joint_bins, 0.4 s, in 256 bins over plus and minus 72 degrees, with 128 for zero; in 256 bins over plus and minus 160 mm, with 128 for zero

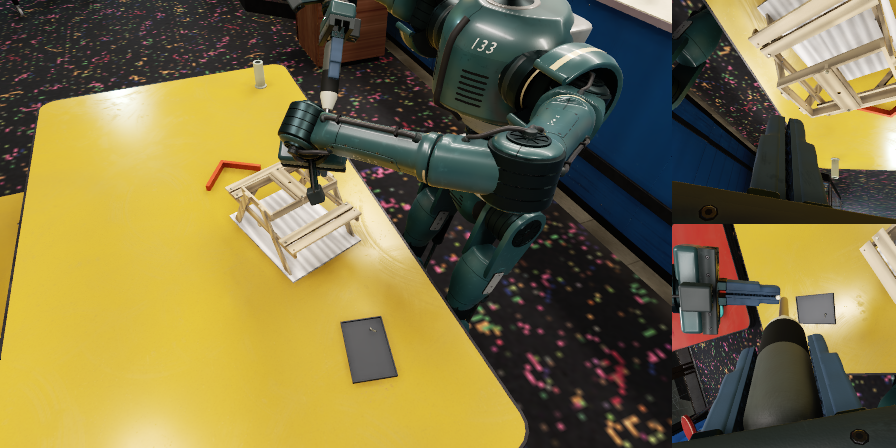R joints 111 54 -83 131 99 -59 95, 374 -56 477, 35 60 -72, -6 -75 -66, 36. L joints 103 36 -104 90 135 -73 105, 444 68 357, -29 -50 -82, 86 -50 0, 2. Torso joints 480. Base. Camera 667 712 885, -26 -66 -70, -93 37 0

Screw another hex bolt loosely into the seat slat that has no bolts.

132 128 126 127 129 130 128 0 129 127 129 128 129 128 129 0 125 128 128 128
